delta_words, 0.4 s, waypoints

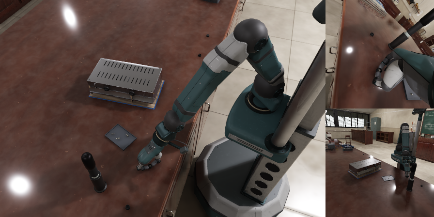R -60 939 475, 0 100 0, -88 0 -47, 4, tips 18 32 107, 18 59 108, 6 44 68. Base. Camera 944, -1 78 63, 100 1 0

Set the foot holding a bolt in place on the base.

R left 9 up 24 away 12 cw 2 close 2t500501499i500497499m500499501 B500500500
